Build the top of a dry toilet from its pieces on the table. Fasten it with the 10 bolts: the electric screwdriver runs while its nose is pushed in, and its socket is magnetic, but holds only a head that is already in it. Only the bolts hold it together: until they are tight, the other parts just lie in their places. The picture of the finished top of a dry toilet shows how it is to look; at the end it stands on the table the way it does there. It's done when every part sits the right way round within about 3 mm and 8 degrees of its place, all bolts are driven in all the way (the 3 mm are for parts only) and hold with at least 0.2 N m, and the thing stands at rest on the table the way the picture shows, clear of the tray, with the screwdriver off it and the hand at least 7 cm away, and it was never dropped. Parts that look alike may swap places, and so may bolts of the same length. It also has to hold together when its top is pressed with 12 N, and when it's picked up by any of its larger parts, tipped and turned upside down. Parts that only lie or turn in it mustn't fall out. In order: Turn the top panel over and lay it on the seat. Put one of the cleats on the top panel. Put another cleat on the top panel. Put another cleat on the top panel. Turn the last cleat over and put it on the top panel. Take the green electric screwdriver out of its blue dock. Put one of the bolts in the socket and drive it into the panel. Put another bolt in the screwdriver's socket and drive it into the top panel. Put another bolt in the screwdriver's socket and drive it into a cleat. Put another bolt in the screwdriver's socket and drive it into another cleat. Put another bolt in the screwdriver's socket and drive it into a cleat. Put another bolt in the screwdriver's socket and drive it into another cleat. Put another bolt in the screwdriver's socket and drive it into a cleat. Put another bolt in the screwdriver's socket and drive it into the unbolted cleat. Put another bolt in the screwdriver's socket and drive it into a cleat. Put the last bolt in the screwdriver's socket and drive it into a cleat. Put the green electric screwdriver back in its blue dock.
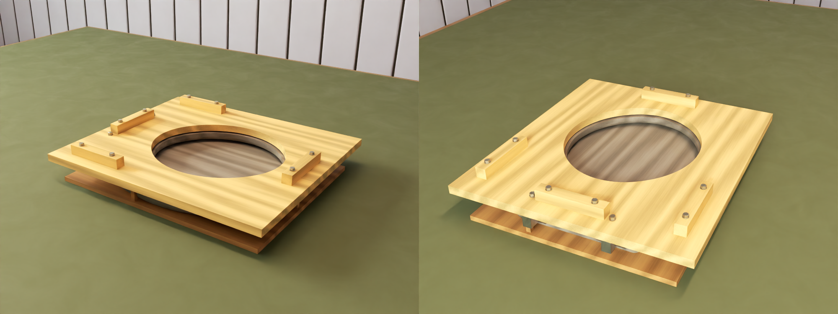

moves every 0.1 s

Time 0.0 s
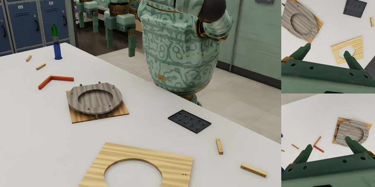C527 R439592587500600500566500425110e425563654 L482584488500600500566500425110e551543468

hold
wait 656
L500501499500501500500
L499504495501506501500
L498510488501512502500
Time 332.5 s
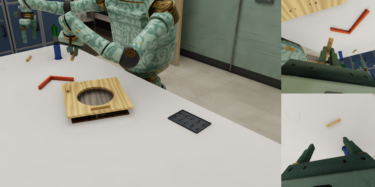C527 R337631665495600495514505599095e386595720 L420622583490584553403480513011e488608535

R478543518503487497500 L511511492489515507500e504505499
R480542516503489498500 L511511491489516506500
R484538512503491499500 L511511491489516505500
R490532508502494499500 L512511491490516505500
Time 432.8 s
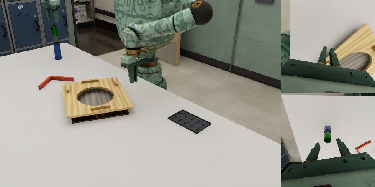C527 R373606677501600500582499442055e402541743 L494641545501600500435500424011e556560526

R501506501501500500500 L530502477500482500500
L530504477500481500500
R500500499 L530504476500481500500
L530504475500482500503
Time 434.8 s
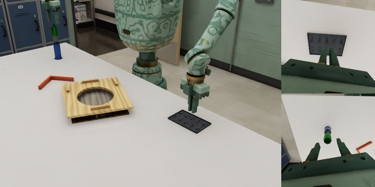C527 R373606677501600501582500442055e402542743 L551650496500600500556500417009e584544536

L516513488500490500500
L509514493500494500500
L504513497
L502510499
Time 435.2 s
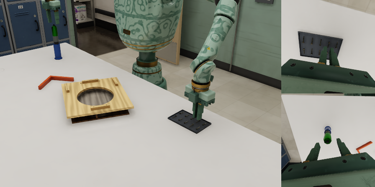C527 R373606677501600501582500442055e402542743 L556655493500600500564500423009e582548534

hold
L500501500
hold
hold
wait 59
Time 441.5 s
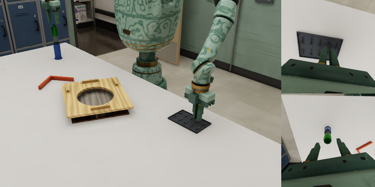C527 R373607677501600501582500442055e402542743 L556657493500600500564500423009e581549534

R500502500
R500506500
R500512501
R500521501
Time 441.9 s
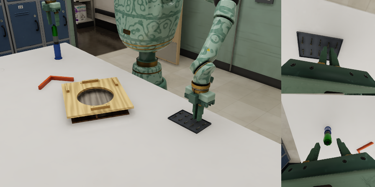C527 R373609677501600501582500442055e402543742 L556657493500600500564500423009e581549534

R500528500
R500533500
R499531500
R499526501
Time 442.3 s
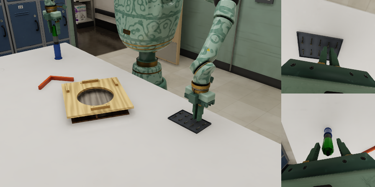C527 R372623677501600501582499442055e401548741 L556657493500600500564500423009e581549534

R500519501499501500500
R500511500
R500505500
hold
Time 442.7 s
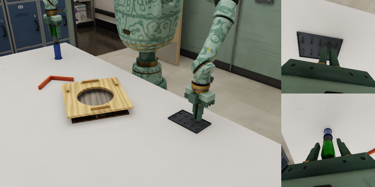C527 R372628677501600500581499442055e401550740 L556657493500600500564500423009e581549534

hold
R501499500500500501460
hold
hold
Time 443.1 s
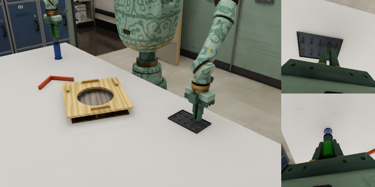C527 R372627678500600500581500442030e401550740 L556657493500600500564500423009e581549534

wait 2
R500497500
R500493500
R501484500
R501476501
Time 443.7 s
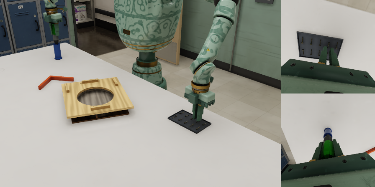C527 R372623677500600500581500442030e401549741 L556657493500600500564500423009e581549534

R500469501
R500465500
R500463500
R499462499
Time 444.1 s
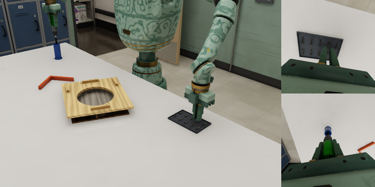C527 R372611678500600500581500442030e402543742 L556657493500600500564500423009e581549534

R500466500
R500472500
R500480500
R500487500
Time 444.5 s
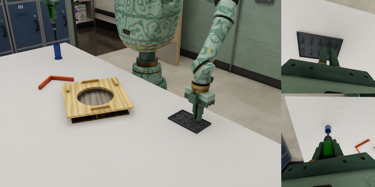C527 R372599677500600500581500442030e402540743 L556657493500600500564500423009e581549534

R501493501
hold
R500498500
hold
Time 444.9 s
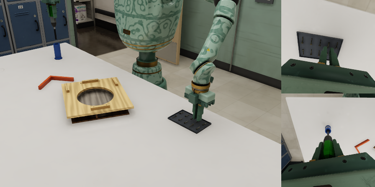C527 R372598678500600500581500442030e403540743 L556657493500600500564500423009e581549534

hold
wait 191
L501501501
L502502503
L503503504
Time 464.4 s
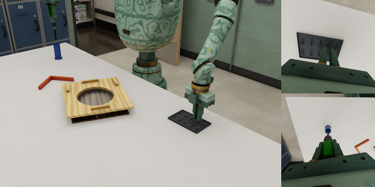C527 R372598678500600500581500442030e402540743 L556657493500600500564500423009e581549534

L502504502
L501505501
L500505501
L500505500
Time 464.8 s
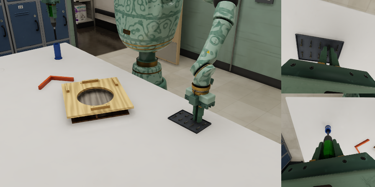C527 R372598678500600500581500442030e402540743 L556659494500600500564500423009e581550534

L500504500
L500503500
L501502500
L501502500
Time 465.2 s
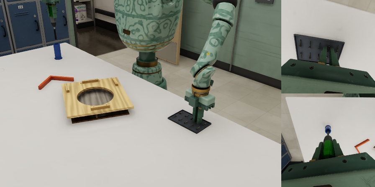C527 R372598678500600500581500442030e402540743 L556661494500600500564500423009e580551534

hold
hold
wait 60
L500500500499500500490
hold
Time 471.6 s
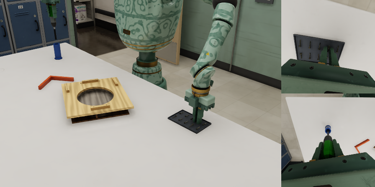C527 R372598678500600500581500442030e402540743 L556661494500600499564500423001e580551534

hold
hold
R502498498 L500498500
R503498493500501499500 L500495500
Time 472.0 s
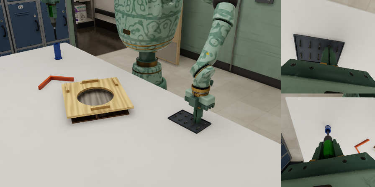C527 R373598677500600500581500442030e402540743 L556660494500600499564499423001e580551534

R507497484499503498500 L498489502501500500500
R511497472497506497500 L494484505502498501500
R516496463496508497500 L486481509503496502500
R519495456496509496500 L476481515504493503500
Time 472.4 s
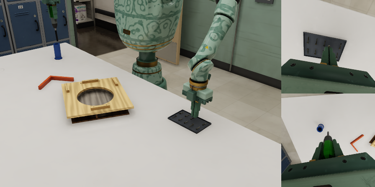C527 R377597665504600496575494435030e398547737 L552654496498600502567503426001e583547535

R520495452496510496500 L467483521506490504500
R520495450496510495500 L460487526508487505500
R520494450496511495500 L456491528509486506500
R520494450496511495500 L454493529509486506500
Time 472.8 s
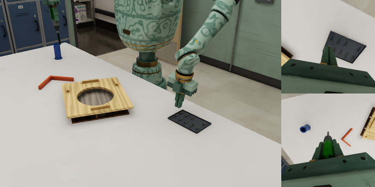C527 R385595644510599490564486424030e391555722 L536649507490599511579515440001e583546535

R521494450496510495500 L454493529510486505500
R521494451496510495500 L454493529510486505500
R520493451496510495500 L455493529510486504500
R520493451496510494500 L454492529511486504500
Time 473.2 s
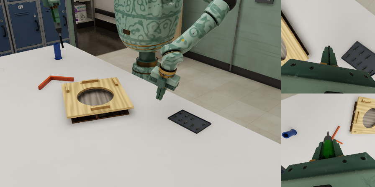C527 R393593623515597484551478417030e386558705 L517646519481596522588526461001e579549533

R520494452496510494500 L454492529511487504500
R520495452497511494500 L454491529511487503500
R520495454497510494500e503507460 L455490529511487503500
R519497457497509494500 L456489529512487503500
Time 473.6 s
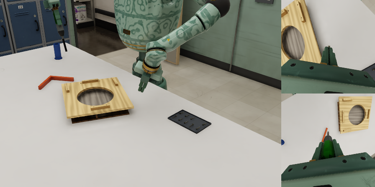C527 R401591603521595478537472411030e386560687 L498642531472590533592535483001e573554530

R516502465497507496500 L456488529512488502500
R511506475498505497500 L456488529512488502500
R508508484498503498500 L456489529512488501500
R504508492 L456489528513488501500
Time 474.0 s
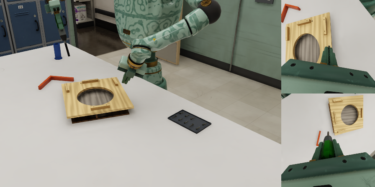C527 R405594593523594475530468410030e388563678 L479638543464583542593537506001e564559529

R502506498 L455490528513488501500
L455492529513488501500
L454494530514488500500
L454496530515489500500
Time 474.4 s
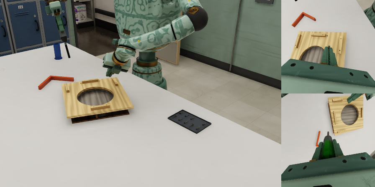C527 R406595593523594474530468410030e389564677 L460635555457574552590533528001e553566528

L454497529515489500500
L454497529515489499500
L454496529515489499500
L454495528515490499500
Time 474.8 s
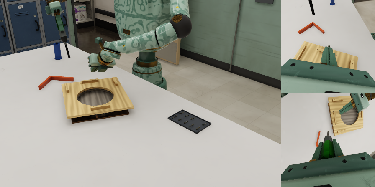C527 R406595593523594474530468410030e388564677 L443634566450564559586524546001e538574530

L455496528515491498500
L455497528516491498500
L457497527515491498500
L461498524514492498500
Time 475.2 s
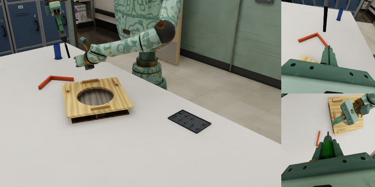C527 R405595593523594474530468410030e388564677 L422632579444550566579507561001e524581537

L468498519511494499500
L478499513508496499500
L488499507504497500500
L496500503502499500500
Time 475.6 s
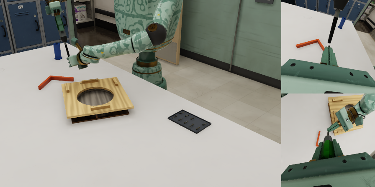C527 R405595593523594474530468410030e388564677 L414632584441544568575500566001e515585543

L500499501
hold
hold
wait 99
R501499500
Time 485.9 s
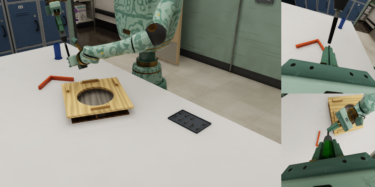C527 R406595593523594474530468410030e389564677 L414632584442544568576499565001e515585543

R502500501
R503501501
R503502500
R502502499
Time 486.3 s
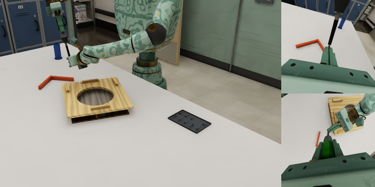C527 R406597593523594474530468410030e389565677 L414632584442544568576499565001e515585543

R501502499
R501501500
R501501500
hold
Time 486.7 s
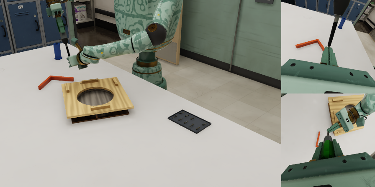C527 R406597593523594474530468410030e389565677 L414632584442544568576499565001e515585543

R501500500
hold
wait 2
Re493482503
hold
